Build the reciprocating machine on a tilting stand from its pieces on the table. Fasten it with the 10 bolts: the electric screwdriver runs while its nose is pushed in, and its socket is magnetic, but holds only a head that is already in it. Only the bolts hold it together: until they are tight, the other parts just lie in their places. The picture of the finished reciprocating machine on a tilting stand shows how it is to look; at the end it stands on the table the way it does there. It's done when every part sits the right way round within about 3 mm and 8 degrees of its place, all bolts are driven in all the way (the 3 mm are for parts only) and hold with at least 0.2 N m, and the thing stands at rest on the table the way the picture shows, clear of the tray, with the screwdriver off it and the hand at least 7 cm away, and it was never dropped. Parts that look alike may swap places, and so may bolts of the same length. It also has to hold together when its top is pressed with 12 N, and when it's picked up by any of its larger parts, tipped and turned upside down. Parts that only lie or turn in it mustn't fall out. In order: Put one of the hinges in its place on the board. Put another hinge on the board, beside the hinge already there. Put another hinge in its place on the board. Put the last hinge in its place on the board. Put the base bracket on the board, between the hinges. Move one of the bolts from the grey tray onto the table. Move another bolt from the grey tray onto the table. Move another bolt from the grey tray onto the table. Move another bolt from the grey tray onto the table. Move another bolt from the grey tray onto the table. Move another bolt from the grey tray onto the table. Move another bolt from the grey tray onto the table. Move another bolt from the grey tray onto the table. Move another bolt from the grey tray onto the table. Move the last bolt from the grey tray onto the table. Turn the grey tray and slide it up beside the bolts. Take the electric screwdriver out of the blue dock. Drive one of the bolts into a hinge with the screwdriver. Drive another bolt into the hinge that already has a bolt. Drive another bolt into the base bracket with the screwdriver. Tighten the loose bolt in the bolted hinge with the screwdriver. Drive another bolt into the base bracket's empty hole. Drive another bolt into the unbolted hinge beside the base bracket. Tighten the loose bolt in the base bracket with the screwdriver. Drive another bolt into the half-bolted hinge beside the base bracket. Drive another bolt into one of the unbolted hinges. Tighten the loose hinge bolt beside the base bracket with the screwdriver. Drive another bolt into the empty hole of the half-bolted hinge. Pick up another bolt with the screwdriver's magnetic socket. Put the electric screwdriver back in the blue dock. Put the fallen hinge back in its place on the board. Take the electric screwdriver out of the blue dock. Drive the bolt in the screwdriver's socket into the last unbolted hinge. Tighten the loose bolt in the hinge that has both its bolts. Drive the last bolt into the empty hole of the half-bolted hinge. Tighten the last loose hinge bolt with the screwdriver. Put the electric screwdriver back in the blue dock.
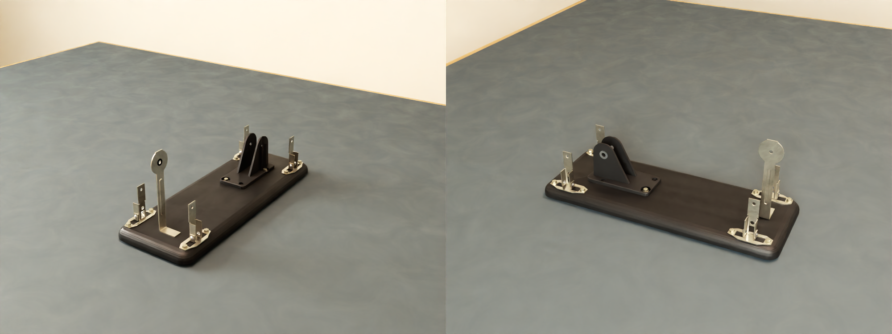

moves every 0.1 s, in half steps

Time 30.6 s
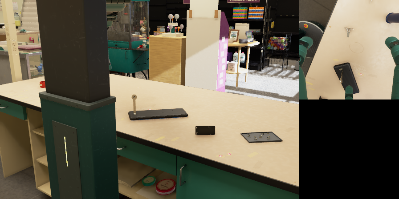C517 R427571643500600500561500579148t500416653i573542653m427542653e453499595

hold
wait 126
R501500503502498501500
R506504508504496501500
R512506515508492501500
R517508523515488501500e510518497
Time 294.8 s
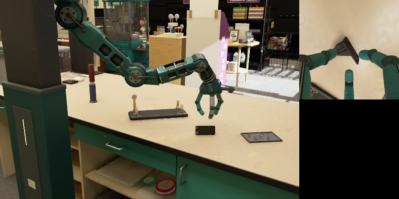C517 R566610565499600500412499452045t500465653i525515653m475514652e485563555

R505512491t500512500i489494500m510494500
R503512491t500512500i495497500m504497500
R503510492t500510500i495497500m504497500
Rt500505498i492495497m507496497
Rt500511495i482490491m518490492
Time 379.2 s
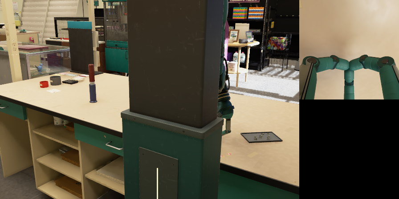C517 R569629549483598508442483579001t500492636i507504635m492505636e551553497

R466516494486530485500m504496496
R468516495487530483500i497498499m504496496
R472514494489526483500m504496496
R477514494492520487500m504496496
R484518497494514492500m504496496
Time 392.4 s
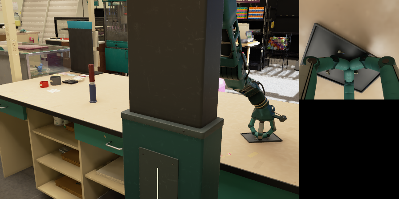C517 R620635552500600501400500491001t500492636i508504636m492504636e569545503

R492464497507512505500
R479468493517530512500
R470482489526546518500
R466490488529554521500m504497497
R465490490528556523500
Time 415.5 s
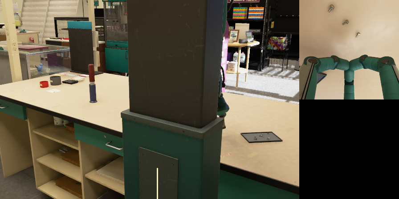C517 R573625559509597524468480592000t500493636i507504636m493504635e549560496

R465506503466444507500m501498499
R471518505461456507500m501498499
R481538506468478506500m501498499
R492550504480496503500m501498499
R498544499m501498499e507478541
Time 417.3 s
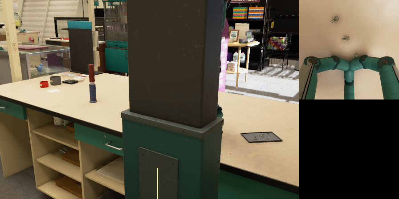C517 R567636559500600500446500584000t500493636i507504635m493504634e549550515

Rm501497499
Rm501497499
Rm501497499
Rm501497499
Rm501497499
Rm501497499
Rm501497499
Rm501497499
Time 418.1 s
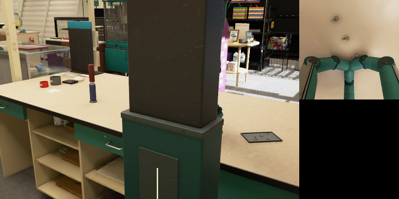C517 R567636559500600500446500584000t500493636i507504635m493504634e549550515

Rm501497499
Rm501497499
Rm501497499
Rm501497499
Rm501497499
Rm501497499
Rm501497499
Rm501497499
Rm501497499
Rm501497499
Rt500501499i499499499m501499499
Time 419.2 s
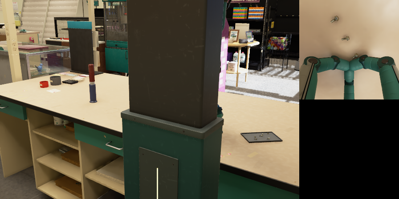C517 R567636559500600500446500584000t500493636i507504635m493504635e549550515

Rt500499500i500500501m499500500
Ri501501500
Rt500498500i502501500m498501500
Rt500497500i503502500m498501500
Rt500496500i504502500m496502500
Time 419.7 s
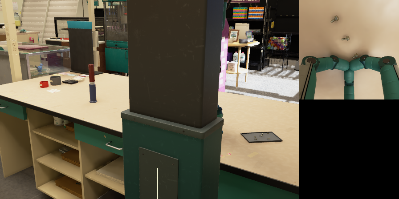C517 R567636559500600500446500584003t500491635i508505634m491505634e549550515

Rt500495501i505503501
Rt500495501i505503501m496502500
Rt500496502i504502502m498501501
Rt500496502i503502502m500500501
R503490499500498500500t500497502
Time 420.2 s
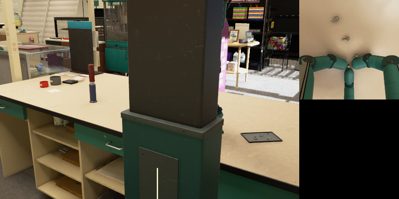C517 R567636559500600500446500584011t500487635i512507635m488507635e549550515

R507470498500496500500m501499500
R525462496500488500500i500500501
R546472491500474500500t500501500i499499500m499500501
R562484488500466500500
R569488486500464500500
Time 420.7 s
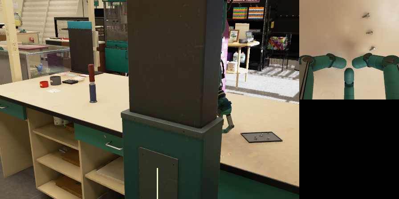C517 R578629557500600500430500572012t500485636i513508636m488507636e551555508

R570486489500464500500
R568488488500462500500
R568488488501462498500
R569486486501464498500
R569484486501464498500
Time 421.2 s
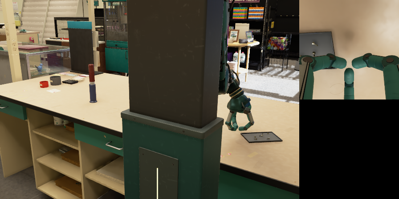C517 R596625554500600500410500544012t500486636i513507636m488507636e556557502

R569486486501464498500
R566488487501464498500
R567486490500462500500
R567486490500462500500
R570486489501464498500
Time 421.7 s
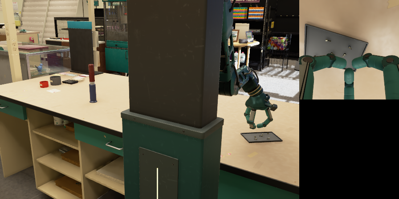C517 R615622551499600500401499511012t500486636i513507636m488507636e562558498

R566488487501464498500
R562488486501466498500
R548496490501474498500
R532510494500484500500
R514514496500492500500
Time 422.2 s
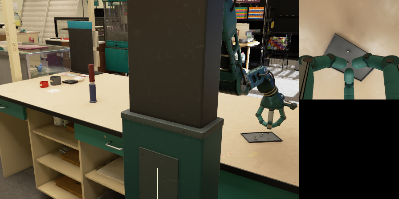C517 R627621549500600500401500488012t500486636i513507636m488507636e568557496

hold
R500500500
hold
hold
hold
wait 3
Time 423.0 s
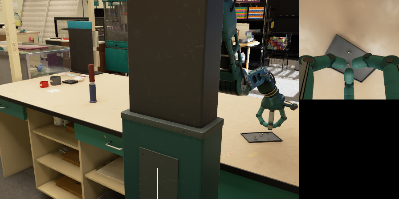C517 R628622548500600500401500487012t500486636i513507636m488507636e568557496

hold
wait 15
R500504500
R500518500
R500536500
R500546500500502500500
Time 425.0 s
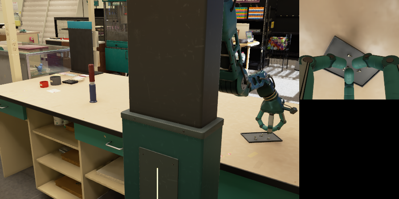C517 R628627548500600500401500487012t500486636i513507636m488507636e569556497

R497550501
R499544502
R499532502
R500516500
Rm499501501
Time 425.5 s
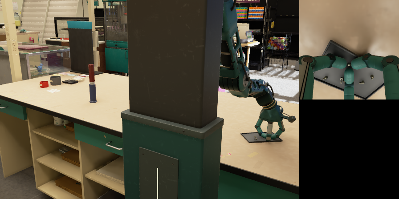C517 R628635549500600500401500488011t500486636i512507635m488507636e571554499

Ri501501502
Rt500503500i500500502m502499500
Rt500505500i498499502m504498500
Rt500505500i497498501
Rt500505500i497498501m504498500
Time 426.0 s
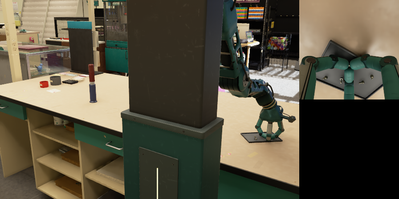C517 R628635549500600500401500488004t500490636i509505635m491505636e571554499

Rt500505500i497498501m504498500
Rt500502500i501501501m504497500
Rt500501499i499499499m502499498
Rt500501497i497498497m503498496
hold
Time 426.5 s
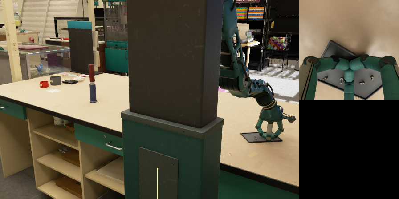C517 R628635549500600500401500488002t500492636i509505635m492505636e571554499

Ri498499499m503499498
Rt500502499
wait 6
Rt500501499
hold
hold
hold
Rm503499498
hold
Rm503499498
Rm503499498
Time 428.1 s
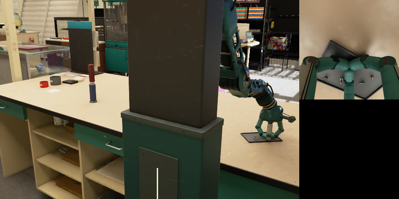C517 R628635549500600500401500488002t500492636i508505635m492505636e571554499

Rm503499498
Rm503499498
hold
hold
Ri498498499
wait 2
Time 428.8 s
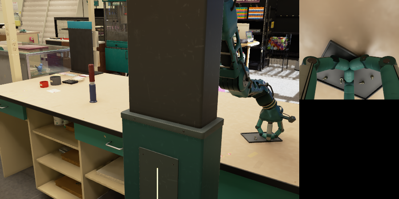C517 R628635549500600500401500488002t500492636i508505635m492505636e571554499

Rt500501500
hold
Rm503499498
Rm503499498
Rm503499498
Rm503499498
hold
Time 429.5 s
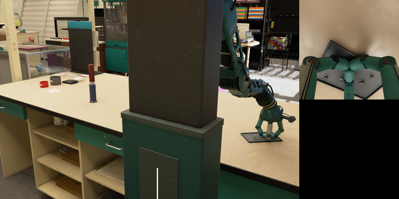C517 R628635549500600500401500488002t500492636i508505635m492505636e571554499

R498492499502504501500t500503498i496497497m504499497
R496470499503506503500m504498497
R487458500512518508500
R475466498524536517500
R467478497532548524500
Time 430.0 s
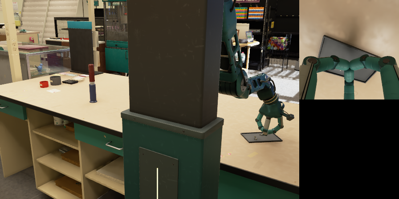C517 R624628549493599514401492507001t500492636i508505635m492505636e568557495

R466480499533554527500
R466480499533556527500
R464480500530556528500
R463480497526558528500
R460480499524558528500
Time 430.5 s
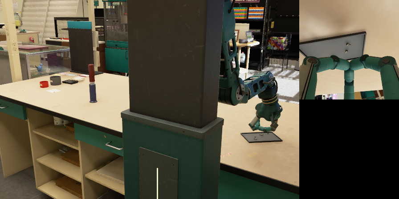C517 R614622550486587547422461549001t500492636i508505635m492505636e563562486

R460484499524558528500m505498498
R460488499522560529500m505499498
R460494501517560529500i495497496m505499497
R459500502513560530500m505499497
R459502502510560531500m505499497
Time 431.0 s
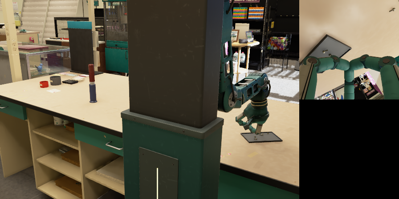C517 R604619550495576564465438570001t500492636i508505635m492505636e555565478

R459502502508562531500m505499497
R461500503505562529500t500502499m505499497
R459500502500562530500m505499497
R457500502498562531500m505499497
R456500504495562532500m505499497
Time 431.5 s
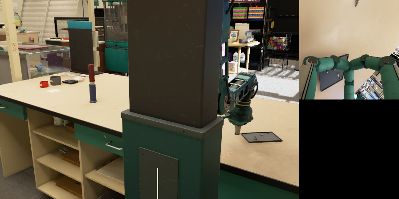C517 R592619551514576563532436570001t500492636i508505635m492505636e550566474

R458502504492560533500m505499497
R458502504489560532500m505499497
R458510506484560533500m505499497
R458520506480558533500m505499497
R458526506475556534500m505499497
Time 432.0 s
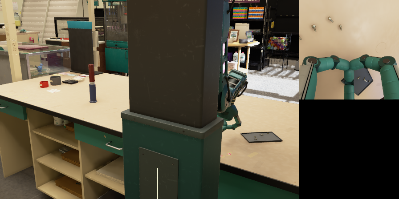C517 R582622551520588544577458549001t500492636i508505635m492505636e550566478

R458528504472554532500m505499497
R458528504468552531500m505499497
R459530507465550532500m505499497
R464528506467542528500m505499497
R471526503473532522500m505499497
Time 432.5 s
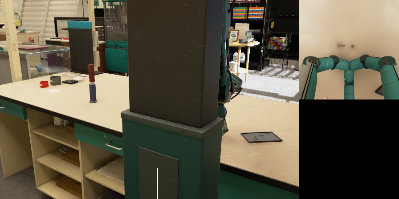C517 R570631552504600505599495511001t500492636i508505635m492505636e555562491

R480524502482522515500m505499497
R491526501m505499497
R498522499m505499497
R501512498m505499497
R501504498500500500500m505499497
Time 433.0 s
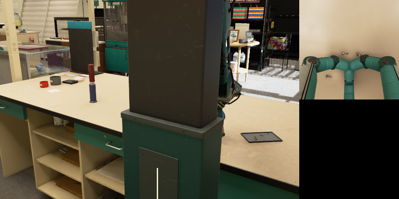C517 R568635552500600500600500505001t500492636i508505635m492505636e557560496

Rm505499497
Rm505499497
Rm505499497
Rm505499497
Rm505499497
Rm505499497
Rm505499497
Rm505499497
Rm505499497
Rm505499497
Rm505499497
Rm505499497
Rm505499497
Rm505499497
Rm505499497
Rm505499497
Rm505499497
Rm505499497
Rm505499497
Rm505499497
Rm505499497
Rm505499497
Rm505499497
Rm505499497
Rm505499497
Rm505499497
Rm505499497
Rt500501500i497498498m504499498
Ri499499499m501500499
Rt500499500i501500500m499500500
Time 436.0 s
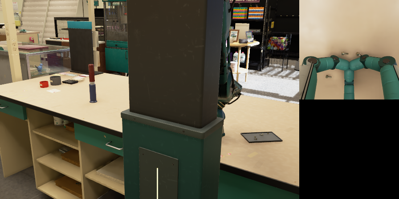C517 R568635552500600500600500504001t500492636i508505635m492505636e557560496

Rt500498500i501501500m499501500
Rt500497500i502501500m498501500
Rt500497500i503502500m497502500
Rt500496500i503502500m496502500
Rt500496500i502501500m496502500
